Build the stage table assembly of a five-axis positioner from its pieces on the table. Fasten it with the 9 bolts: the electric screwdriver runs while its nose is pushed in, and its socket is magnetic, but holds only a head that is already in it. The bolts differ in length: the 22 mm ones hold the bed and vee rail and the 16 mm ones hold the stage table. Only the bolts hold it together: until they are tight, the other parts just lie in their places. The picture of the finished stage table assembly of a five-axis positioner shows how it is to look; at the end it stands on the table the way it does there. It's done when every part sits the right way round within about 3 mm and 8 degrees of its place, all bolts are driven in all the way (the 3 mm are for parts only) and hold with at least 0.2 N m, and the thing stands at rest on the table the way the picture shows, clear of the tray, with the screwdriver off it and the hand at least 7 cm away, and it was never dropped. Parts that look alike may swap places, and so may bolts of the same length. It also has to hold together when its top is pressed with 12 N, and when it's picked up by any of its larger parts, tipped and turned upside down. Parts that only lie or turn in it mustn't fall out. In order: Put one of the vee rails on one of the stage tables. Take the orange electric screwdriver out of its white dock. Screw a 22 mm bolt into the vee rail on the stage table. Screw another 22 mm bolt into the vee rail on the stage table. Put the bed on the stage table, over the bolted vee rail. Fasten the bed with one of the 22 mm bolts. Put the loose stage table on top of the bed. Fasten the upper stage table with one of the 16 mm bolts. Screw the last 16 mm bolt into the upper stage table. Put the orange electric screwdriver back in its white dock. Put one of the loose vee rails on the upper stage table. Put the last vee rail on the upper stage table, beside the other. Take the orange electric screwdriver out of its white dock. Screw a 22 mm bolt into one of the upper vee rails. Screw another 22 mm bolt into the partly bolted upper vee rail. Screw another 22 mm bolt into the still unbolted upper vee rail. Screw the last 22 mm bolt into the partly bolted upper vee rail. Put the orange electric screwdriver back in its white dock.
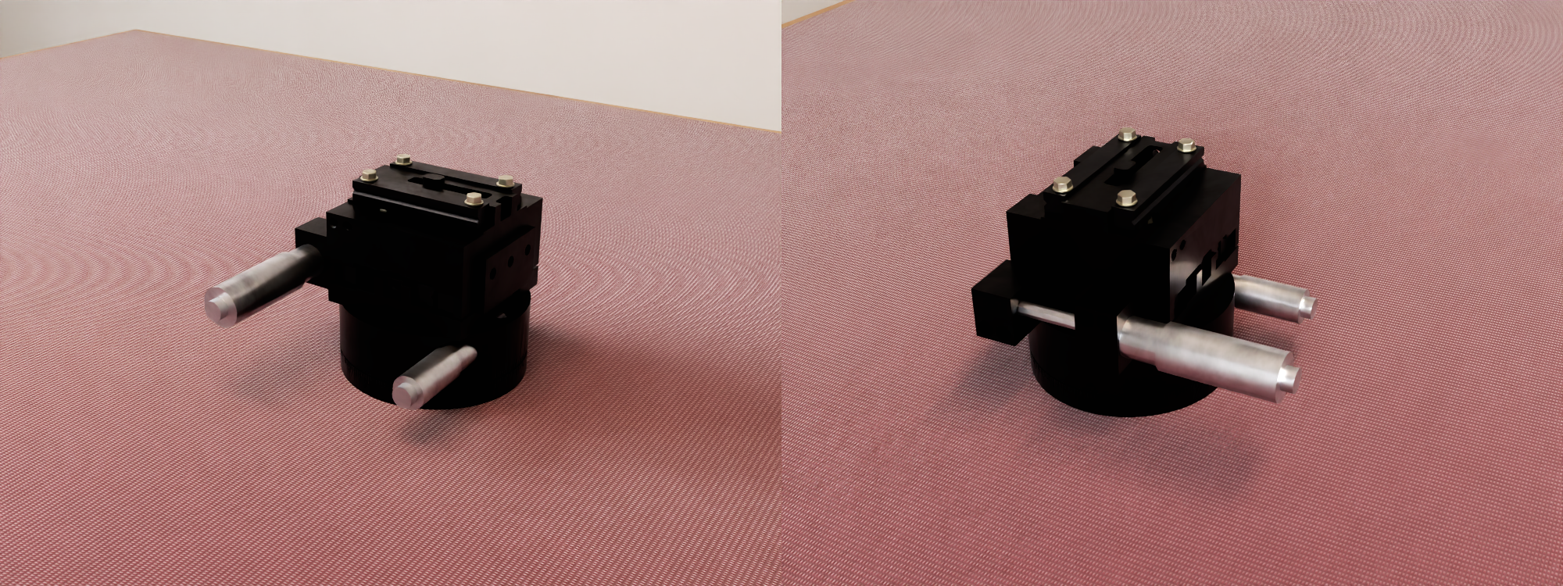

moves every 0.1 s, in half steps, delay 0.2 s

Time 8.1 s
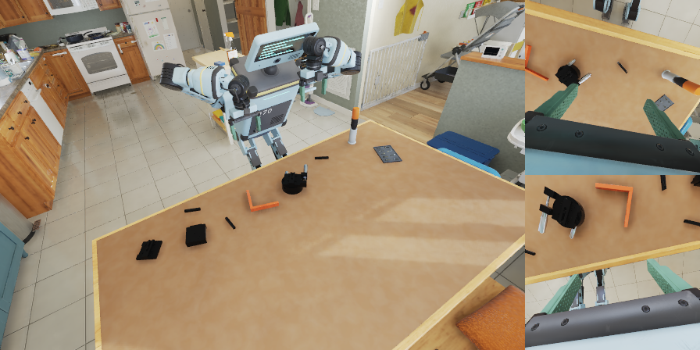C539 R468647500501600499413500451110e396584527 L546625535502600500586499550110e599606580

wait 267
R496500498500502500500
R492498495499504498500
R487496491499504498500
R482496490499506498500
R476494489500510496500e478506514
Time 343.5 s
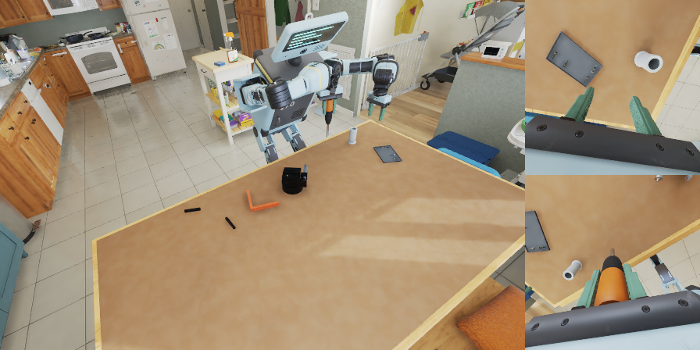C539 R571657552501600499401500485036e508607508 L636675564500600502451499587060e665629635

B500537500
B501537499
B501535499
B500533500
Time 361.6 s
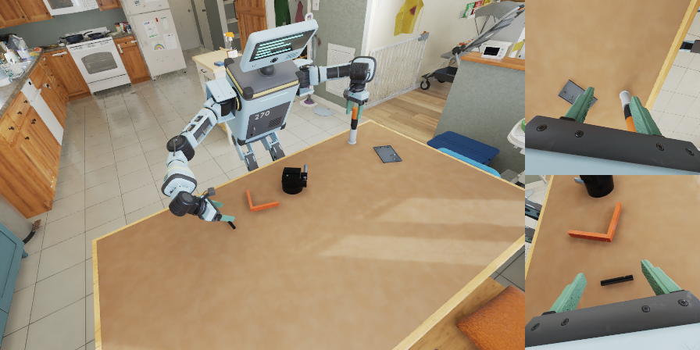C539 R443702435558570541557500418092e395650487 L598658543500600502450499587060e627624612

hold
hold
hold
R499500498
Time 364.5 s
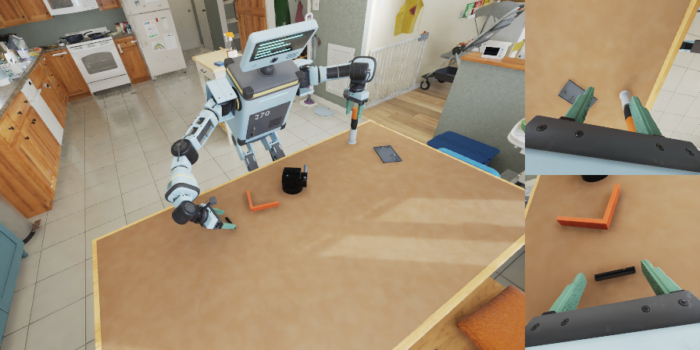C539 R442713435558570540557500418092e398655486 L598658543500600502450499587060e627624612

hold
hold
R500500500500500500460
R500500500500500500460
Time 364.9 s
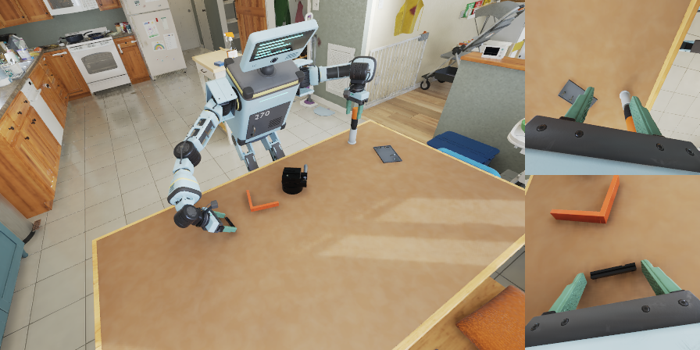C539 R442717435558570540557500418092e400656486 L598658543500600502450499587060e627624612

R500500500500500500460
R500500500500500500490
R500496500500500500490
R499486498500500500490e494486499
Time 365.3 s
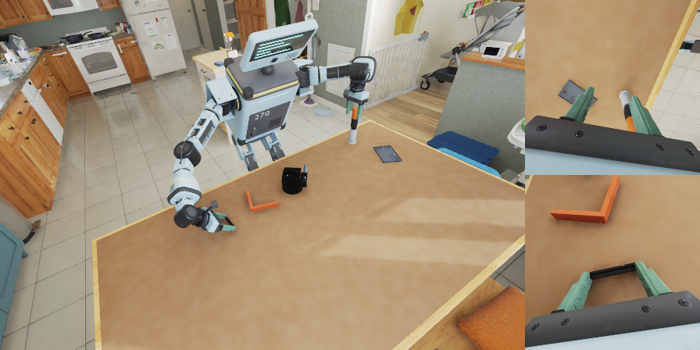C539 R442717435558570540557500418074e400656486 L598658543500600502450499587060e627624612

R499476498
R500474500
R501480502
R498488501
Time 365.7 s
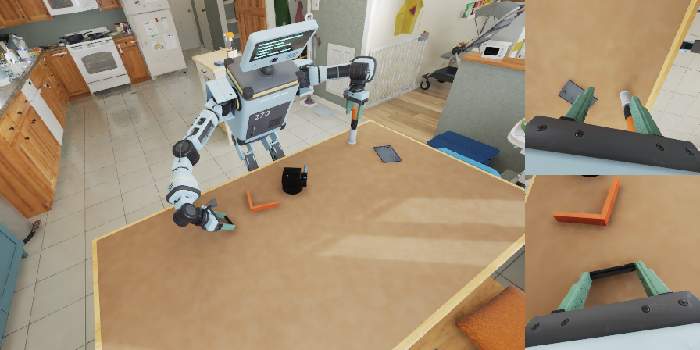C539 R442714435558570540557500418074e399654486 L598658543500600502450499587060e627624612

hold
hold
hold
hold
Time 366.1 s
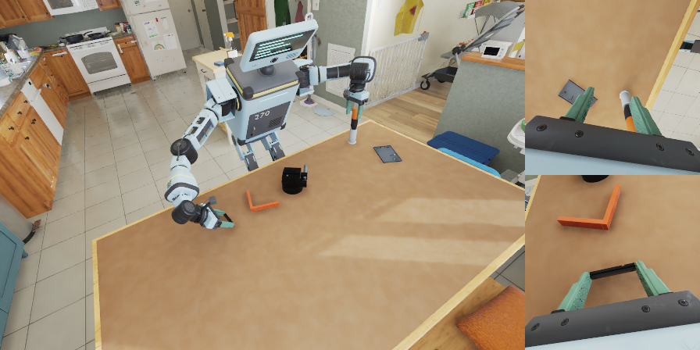C539 R441711435558570540557500418074e397653487 L598658543500600502450499587060e627624612

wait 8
R504488502506506506500
R509474506516514514500
R521462515526522521500
R536458527533528529500
R549456535536532534500
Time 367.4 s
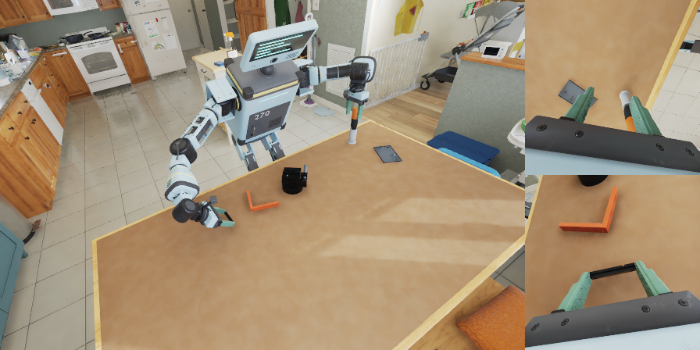C539 R442708435557571541552507415074e396652487 L598658543500600502450499587060e627624612

R558458539537536536500
R561462539535536537500
R564468540537536538500e512482490
R568470539535538539500
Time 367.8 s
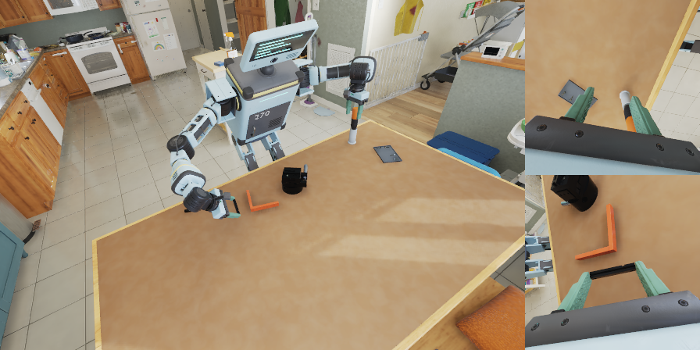C539 R453699443550573547525540412074e395648486 L598658543500600502450499587060e627624612

R569472541533538540500
R569474544532536542500
R569478544529536541500
R571480544527538542500
